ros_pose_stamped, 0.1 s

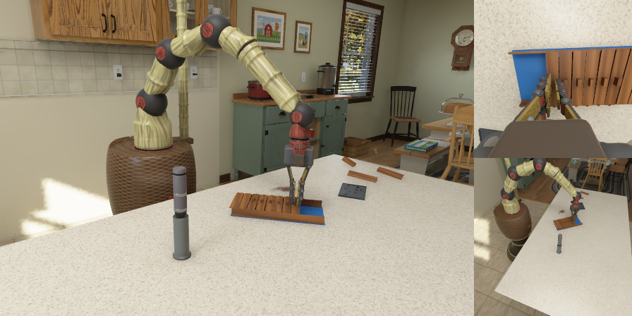R 670 184 52, 0 0 -100, -78 -63 0, 7. Base. Camera 1309 -644 474, -72 64 -27, 66 75 2
pose: {position: {x: 0.6703, y: 0.1837, z: 0.0523}, orientation: {x: -0.902, y: 0.433, z: -0.002, w: 0.000}}
gripper: {position: 0.0069}
base: {forward: 0.0000, left: 0.0000, turn_left: 0.000}

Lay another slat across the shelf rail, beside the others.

pose: {position: {x: 0.6707, y: 0.1833, z: 0.0524}, orientation: {x: -0.900, y: 0.437, z: -0.002, w: 0.000}}
gripper: {position: 0.0140}
